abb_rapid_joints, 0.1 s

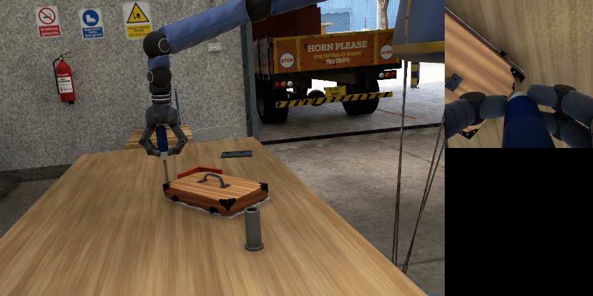R joints 81 -1 -105 47 -71 -1 138, 949 79 919, 6 -2 -100, 100 2 6, 19, tips 0 -22 157, 15 18 160, -15 22 159. Torso joints 900. Base. Camera 542 1303 1222, 16 -96 -23, -99 -15 -8
MoveAbsJ [80.7,-0.7,-104.8,47.0,-71.4,-1.1,138.0], vmax, fine, tool0;
g_MoveTo 18.9;
Set_thumb [0.0,-21.8,157.4];
Set_index [15.2,17.7,159.5];
Set_middle [-15.2,21.6,159.4];
Set_torso [900.1];
Set_base [0.0,0.0,0.0];

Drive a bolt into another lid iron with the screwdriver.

MoveAbsJ [80.7,-0.5,-104.7,47.5,-71.4,-1.4,138.4], vmax, fine, tool0;
g_MoveTo 4.2;
Set_thumb [0.0,-7.7,151.1];
Set_index [15.2,9.8,155.9];
Set_middle [-15.2,4.8,149.7];
